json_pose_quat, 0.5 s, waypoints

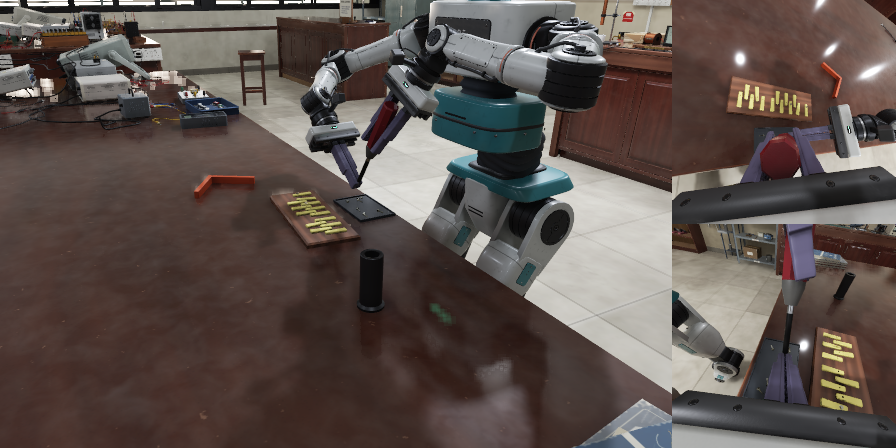R 403 -30 66, -7 77 -63, 100 8 0, 1. L 400 46 184, 38 -41 -83, 8 -88 47, 33. Base. Camera 973 1037 489, -40 -82 -40, -90 44 0
{"right": {"position": [0.403, -0.030, 0.066], "rotation": [0.315, -0.612, -0.665, -0.289], "gripper": 0.001}, "left": {"position": [0.400, 0.046, 0.184], "rotation": [0.232, 0.952, 0.086, 0.180], "gripper": 0.033}, "base": [0.000, 0.000, 0.000]}

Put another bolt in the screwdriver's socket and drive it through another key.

{"right": {"position": [0.402, -0.027, 0.070], "rotation": [0.320, -0.610, -0.663, -0.293], "gripper": 0.000}, "left": {"position": [0.400, 0.048, 0.189], "rotation": [0.233, 0.952, 0.086, 0.179], "gripper": 0.000}}
